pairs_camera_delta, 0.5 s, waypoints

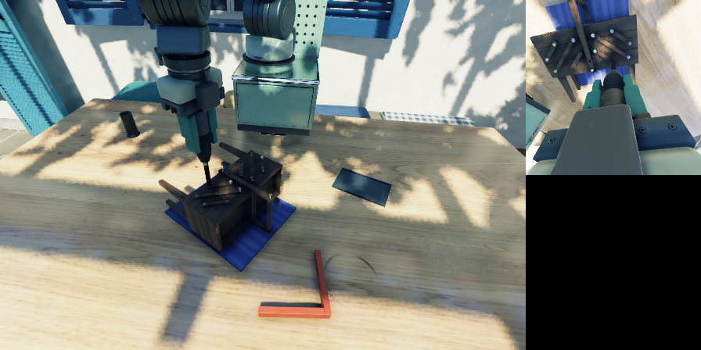R -114 -65 464, -1 76 65, -60 52 -61, 32. Camera 502, 1 -75 -66

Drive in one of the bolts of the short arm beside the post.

position x=+0 y=-3 z=-1 rotation rx=+0.7 ry=-0.1 rz=+0.3 grip=-10
